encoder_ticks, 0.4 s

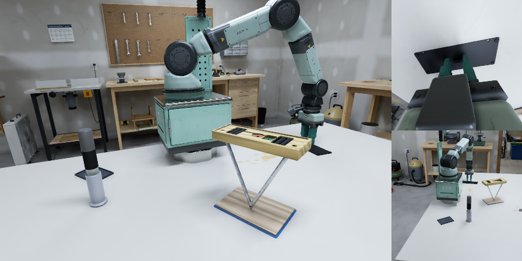R joints -67 63 13 90 -24 30 8, 123 482 28, 0 0 -100, 100 -6 0, 30. Camera 816 -258 370, -91 30 -30, 33 94 -4
1281,2764,2201,3068,1775,2393,2140,30

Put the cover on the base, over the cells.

1278,2780,2196,3063,1772,2381,2142,30
